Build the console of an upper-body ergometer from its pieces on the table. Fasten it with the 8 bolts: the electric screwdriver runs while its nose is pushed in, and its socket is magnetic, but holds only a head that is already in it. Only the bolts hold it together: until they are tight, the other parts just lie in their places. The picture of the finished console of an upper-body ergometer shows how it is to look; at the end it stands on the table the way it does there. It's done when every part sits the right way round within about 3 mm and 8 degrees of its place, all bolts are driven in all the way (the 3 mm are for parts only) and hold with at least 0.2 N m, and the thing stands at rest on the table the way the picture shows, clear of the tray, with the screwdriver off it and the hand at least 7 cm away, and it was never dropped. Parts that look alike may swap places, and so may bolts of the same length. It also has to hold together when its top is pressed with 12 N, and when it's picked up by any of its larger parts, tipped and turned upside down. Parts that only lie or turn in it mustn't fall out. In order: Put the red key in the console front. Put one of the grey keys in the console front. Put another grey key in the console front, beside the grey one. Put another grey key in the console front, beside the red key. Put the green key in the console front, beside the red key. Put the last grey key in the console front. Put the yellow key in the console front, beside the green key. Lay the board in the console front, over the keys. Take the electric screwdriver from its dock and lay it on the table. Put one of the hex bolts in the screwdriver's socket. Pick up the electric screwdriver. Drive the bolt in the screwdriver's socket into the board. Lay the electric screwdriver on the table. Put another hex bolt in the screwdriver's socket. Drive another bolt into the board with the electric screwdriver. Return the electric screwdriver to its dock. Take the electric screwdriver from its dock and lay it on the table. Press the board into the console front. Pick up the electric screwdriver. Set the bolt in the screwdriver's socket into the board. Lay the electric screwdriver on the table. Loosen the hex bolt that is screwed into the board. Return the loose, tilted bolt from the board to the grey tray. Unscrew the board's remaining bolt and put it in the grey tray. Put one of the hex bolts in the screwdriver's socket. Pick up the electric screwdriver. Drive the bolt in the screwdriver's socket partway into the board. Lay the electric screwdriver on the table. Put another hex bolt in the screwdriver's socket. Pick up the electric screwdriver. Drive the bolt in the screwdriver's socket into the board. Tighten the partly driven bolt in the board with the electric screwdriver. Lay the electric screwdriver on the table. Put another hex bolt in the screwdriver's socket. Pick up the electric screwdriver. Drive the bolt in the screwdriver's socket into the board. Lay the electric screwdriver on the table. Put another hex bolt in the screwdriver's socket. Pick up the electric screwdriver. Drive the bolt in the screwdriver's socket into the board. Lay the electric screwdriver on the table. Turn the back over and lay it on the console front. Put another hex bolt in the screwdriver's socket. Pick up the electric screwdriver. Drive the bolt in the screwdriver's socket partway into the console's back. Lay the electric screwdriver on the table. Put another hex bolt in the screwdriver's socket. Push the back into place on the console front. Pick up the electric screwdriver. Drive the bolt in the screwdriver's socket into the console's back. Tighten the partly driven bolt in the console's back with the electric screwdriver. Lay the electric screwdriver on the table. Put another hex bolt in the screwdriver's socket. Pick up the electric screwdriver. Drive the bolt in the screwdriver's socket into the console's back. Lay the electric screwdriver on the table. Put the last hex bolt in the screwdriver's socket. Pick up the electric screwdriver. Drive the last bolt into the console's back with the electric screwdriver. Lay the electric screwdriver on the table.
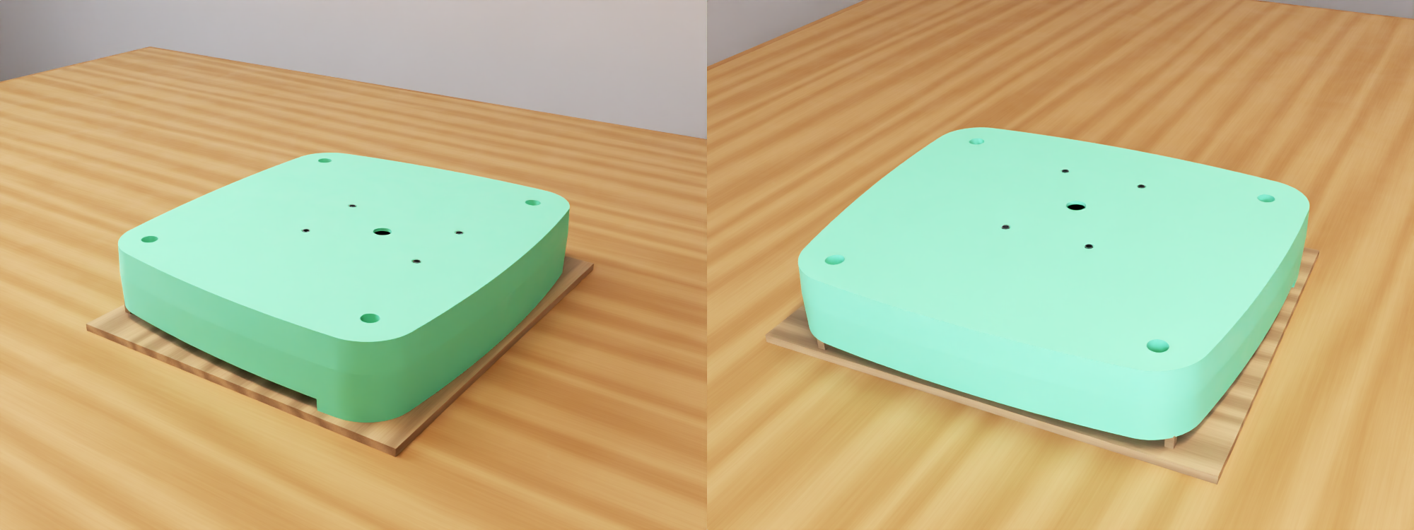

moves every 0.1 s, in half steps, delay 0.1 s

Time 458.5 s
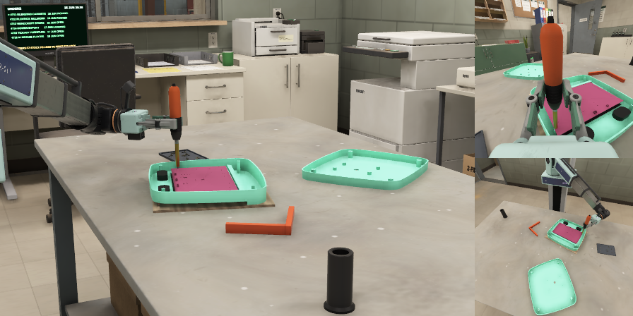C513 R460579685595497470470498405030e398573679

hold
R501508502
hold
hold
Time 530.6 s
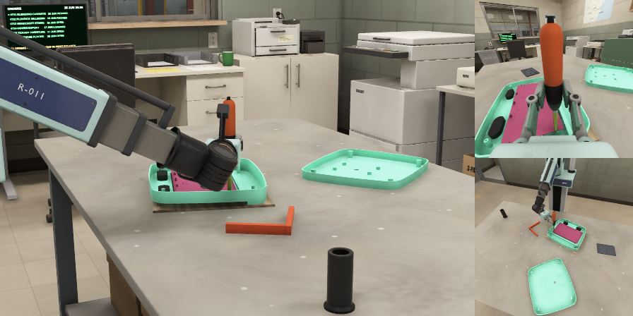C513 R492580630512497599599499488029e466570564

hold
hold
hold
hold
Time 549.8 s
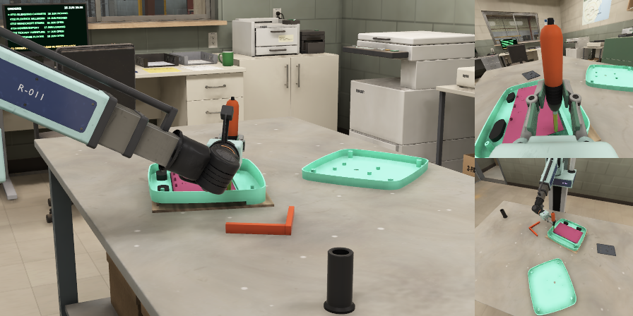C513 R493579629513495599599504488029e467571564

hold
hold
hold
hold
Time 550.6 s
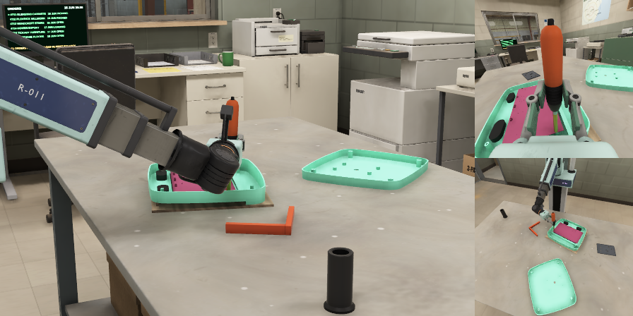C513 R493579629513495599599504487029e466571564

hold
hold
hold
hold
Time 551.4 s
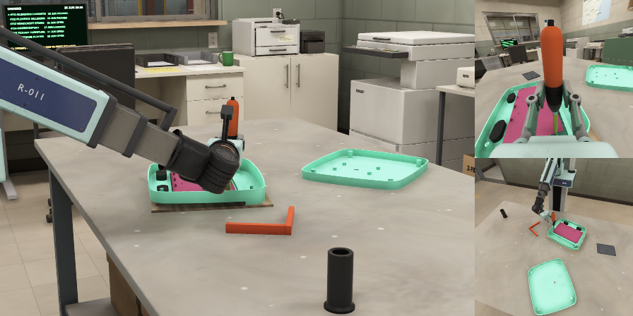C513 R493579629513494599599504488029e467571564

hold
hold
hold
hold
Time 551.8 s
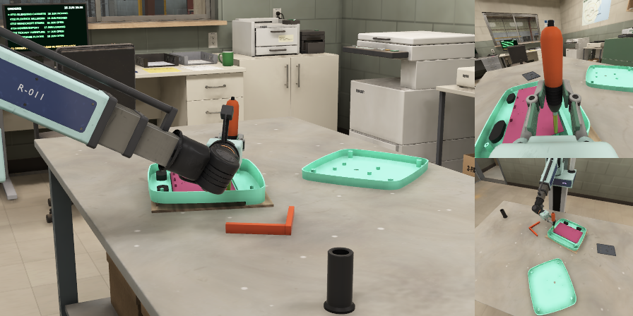C513 R493579629513494599599504488029e467571564

hold
R500500500497498497500
R500500500495500498500
hold
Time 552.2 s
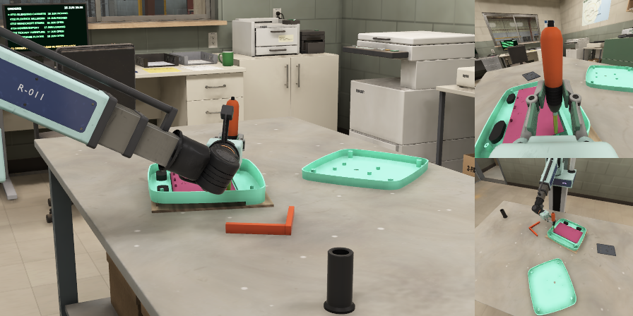C513 R493579629512494599599504488029e467571564

hold
hold
hold
hold
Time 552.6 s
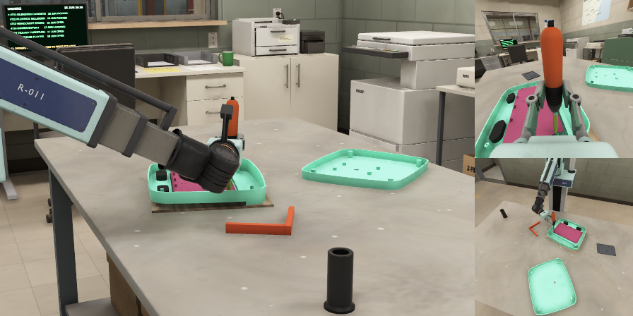C513 R493579629513494599599504487029e466571564

hold
R500502500499500498500
hold
hold
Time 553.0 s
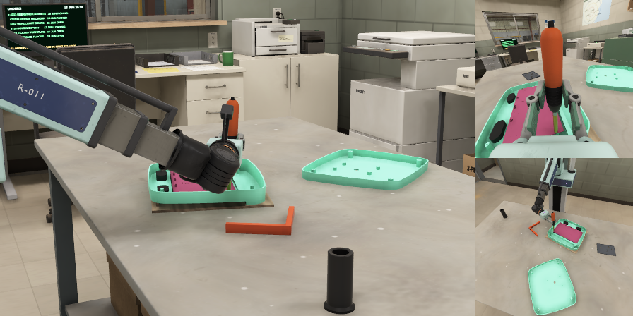C513 R493579629512494599599504488029e467571564

hold
hold
hold
hold
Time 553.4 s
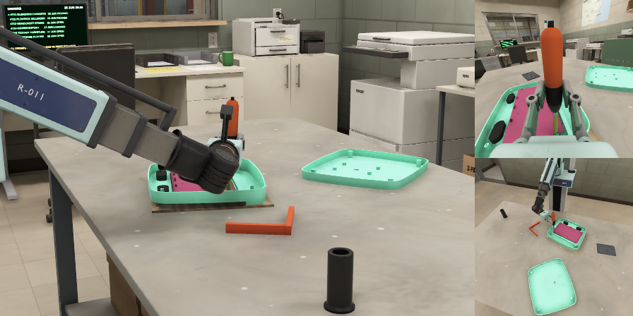C513 R493579629513494599599504487029e466571564

R500502500497498499500
R500502500499496498500
R497502499499496498500
R497504499501496497500
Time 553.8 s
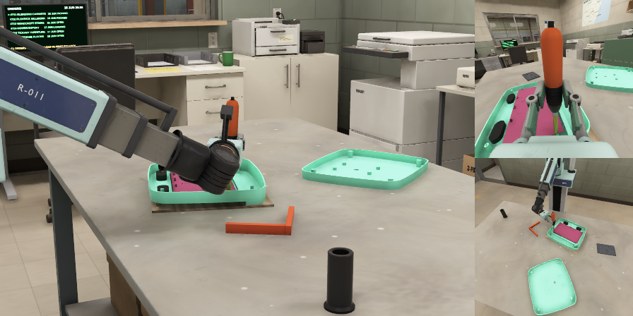C513 R493579629513493599599504488029e467572564

hold
hold
hold
hold
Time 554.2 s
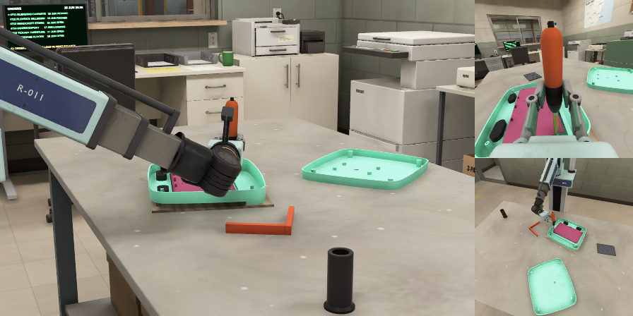C513 R493579629510492599599503490029e468573564

hold
hold
hold
hold
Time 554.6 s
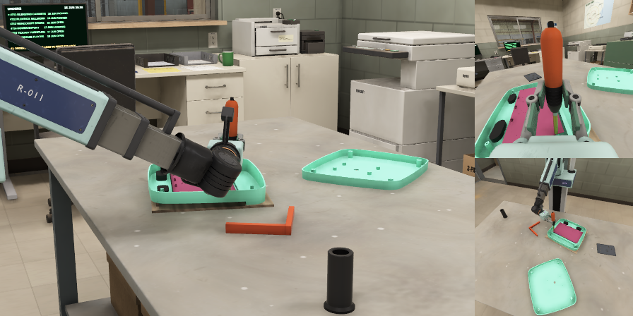C513 R493579629510492599599503490029e468573564

hold
hold
R500502500
hold
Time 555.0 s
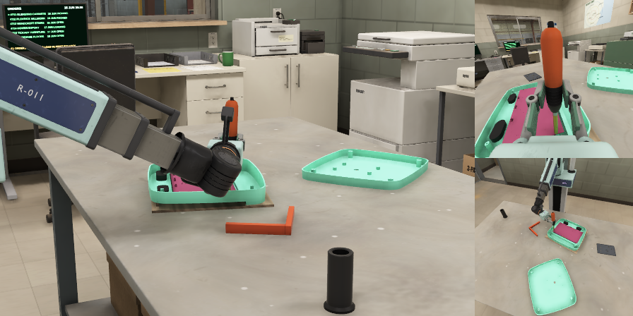C513 R493579629510491599599503490029e468573564

hold
hold
hold
hold
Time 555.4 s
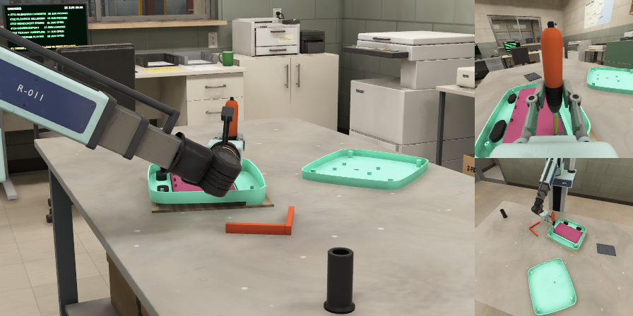C513 R493579629510491599599503490029e468573564

hold
hold
hold
hold
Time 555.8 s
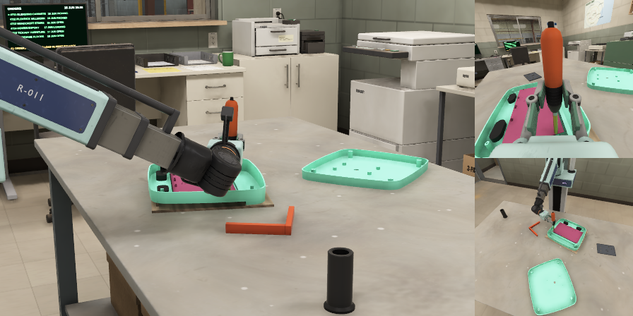C513 R493579629511492599599503490029e468572564

hold
hold
hold
hold
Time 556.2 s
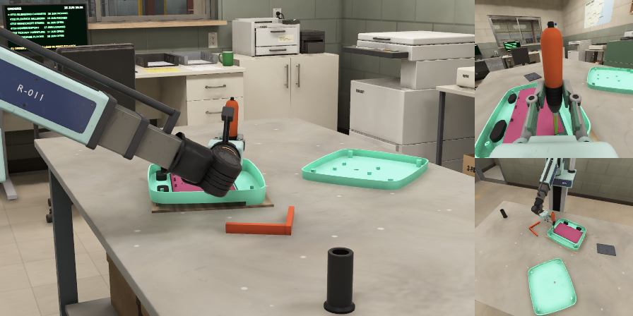C513 R493579629510492599599504490029e468572564

hold
hold
hold
hold
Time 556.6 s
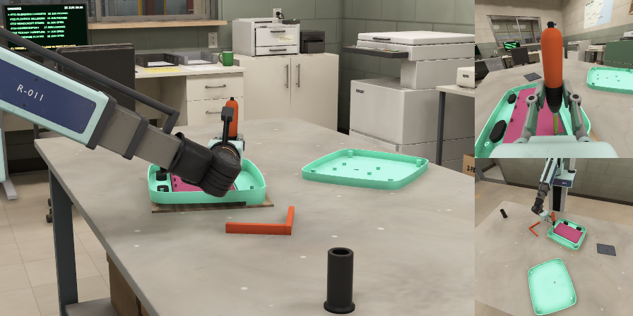C513 R493579629511491599599504490029e468573564

hold
hold
hold
hold
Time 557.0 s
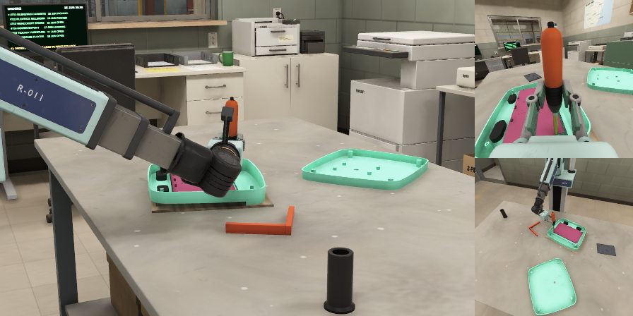C513 R493579629510491599599504490029e468573564

hold
hold
hold
hold
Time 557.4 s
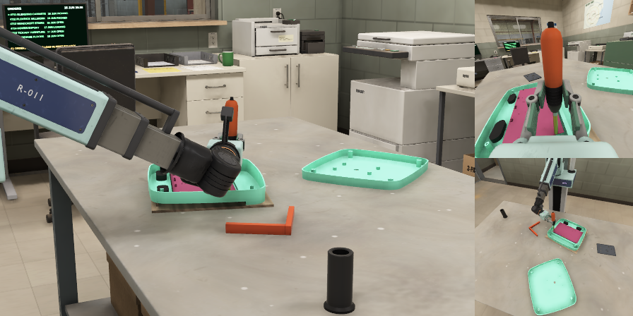C513 R493579629511491599599504490029e468573564

hold
hold
hold
hold
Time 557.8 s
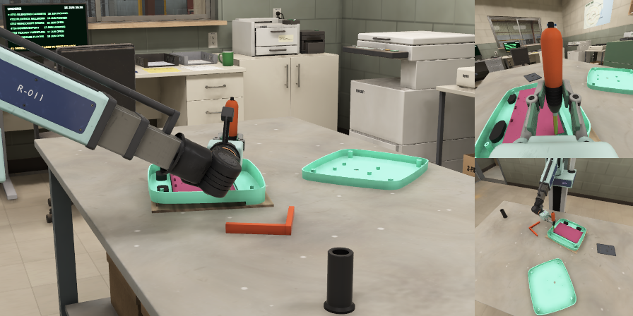C513 R493579629511491599599504490029e468573564

hold
hold
hold
hold
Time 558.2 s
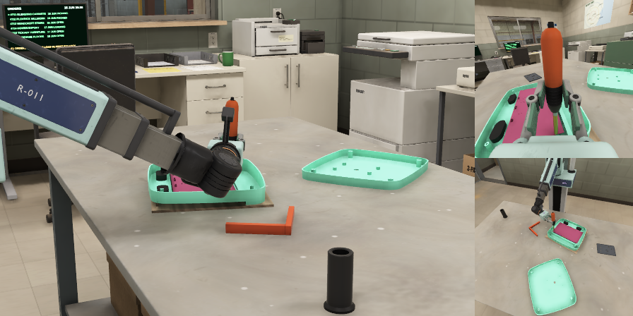C513 R493579629510491599599504490029e468573564

hold
hold
hold
hold
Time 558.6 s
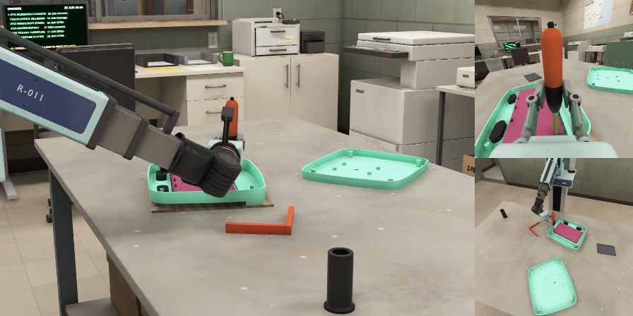C513 R493579629510491599599504490029e468573564

hold
hold
hold
hold
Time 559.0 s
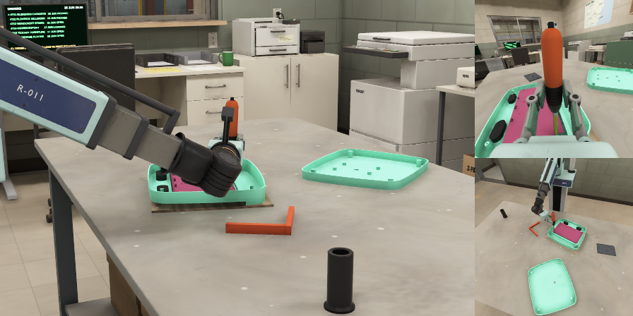C513 R493579629510491599599504490029e468573564

R500500500
hold
R500498500
R500498500
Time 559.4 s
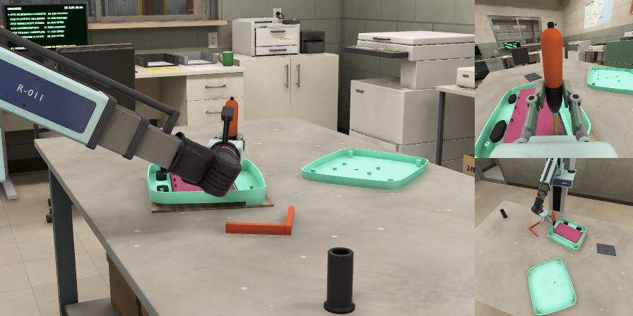C513 R493579629510491599599504490029e468572564

R500496500
hold
R500494500
hold
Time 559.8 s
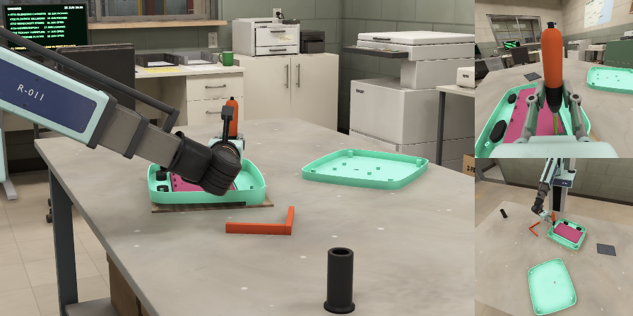C513 R493578629511492599599504490029e468572564

hold
hold
hold
hold
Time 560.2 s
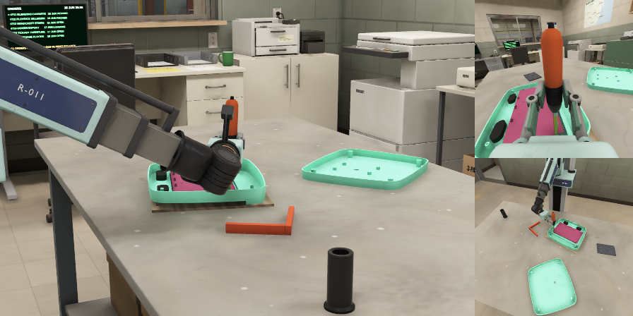C513 R493578629510492599599503490029e467572564

hold
hold
hold
hold
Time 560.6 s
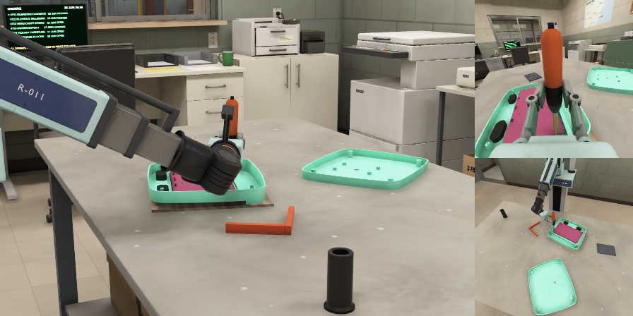C513 R493578629510492599599504490029e468572564

hold
hold
hold
hold
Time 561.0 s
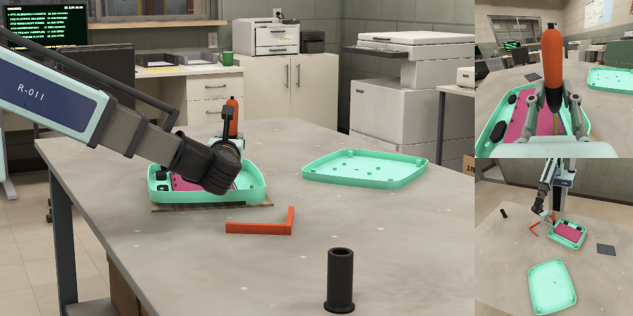C513 R493578629510492599599504490029e468572564

hold
hold
hold
hold
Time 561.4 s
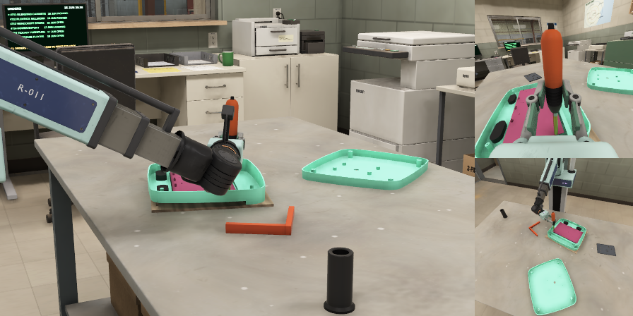C513 R493578629510492599599504490029e468572564

hold
hold
hold
hold
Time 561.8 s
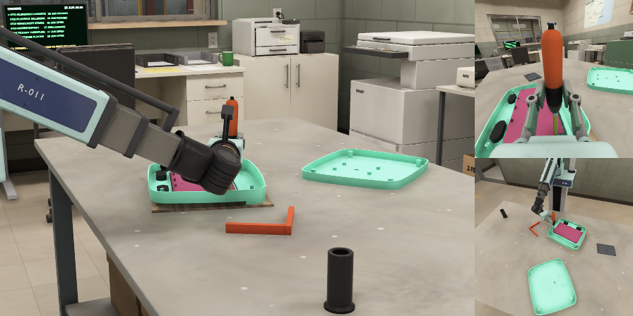C513 R493578629510492599599503490029e467572564

hold
hold
hold
hold
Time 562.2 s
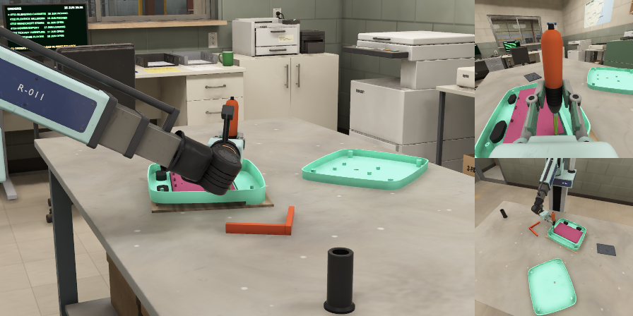C513 R493578629510492599599504490029e468572564

hold
hold
hold
hold
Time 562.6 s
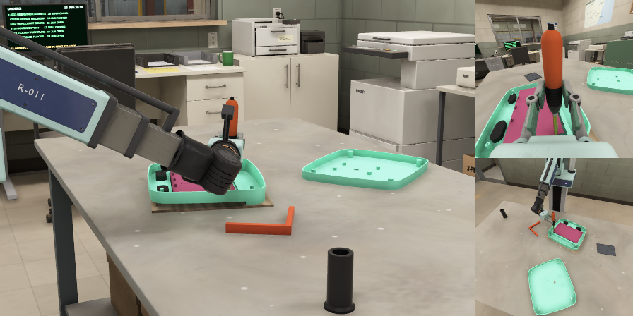C513 R493578629510492599599504490029e468572564

hold
hold
hold
hold
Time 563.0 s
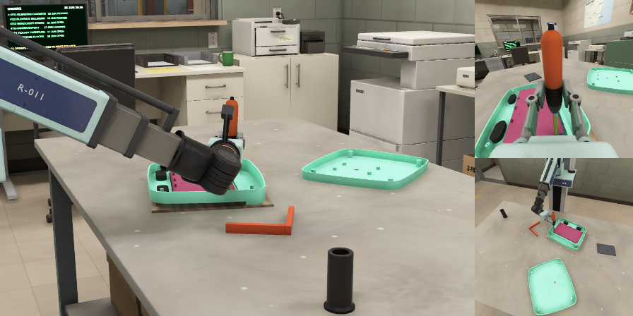C513 R493578629510492599599503490029e467572564

hold
hold
hold
hold
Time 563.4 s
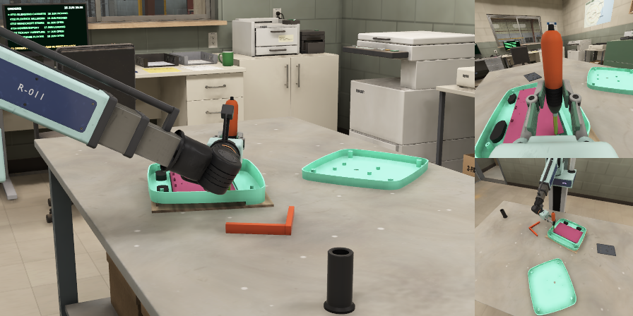C513 R493578629511492599599504490029e467571564

R500498500
hold
hold
hold
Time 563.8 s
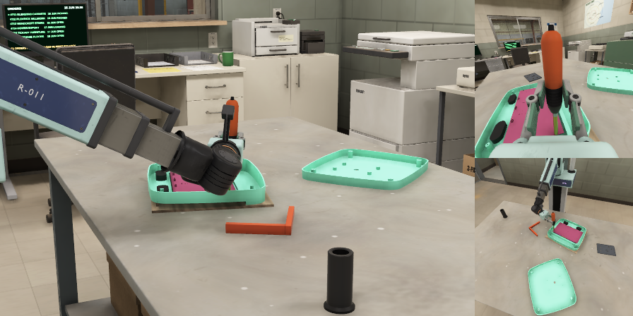C513 R493578629510491599599504490029e468572564

hold
hold
hold
hold
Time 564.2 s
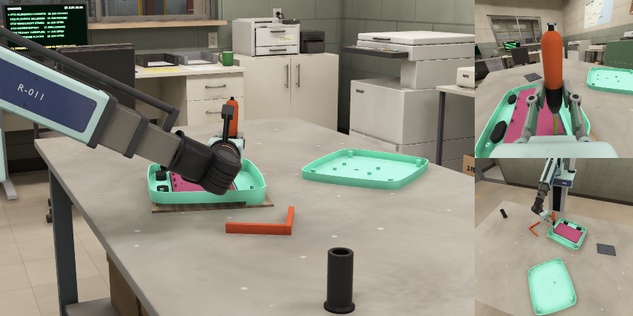C513 R493578629511492599599504489029e467572564

R500500500497500497500
hold
R500500500497498497500
hold
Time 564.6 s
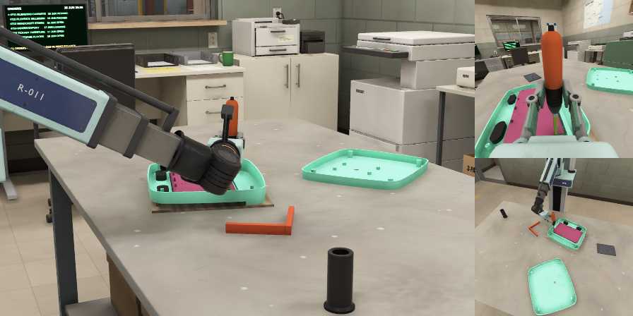C513 R493578629511492599599503490029e467571564

hold
R500500500
hold
hold
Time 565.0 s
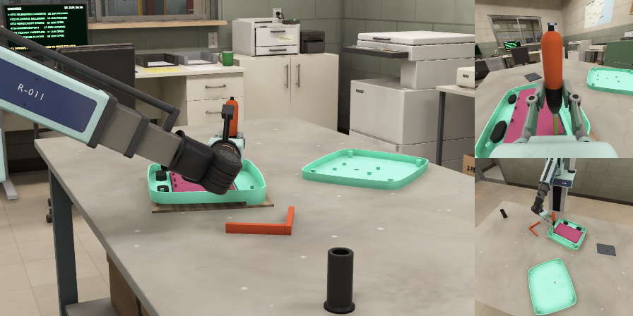C513 R493578629510492599599503490029e468572563

hold
R500502500
R500502500497500499500
R498504501
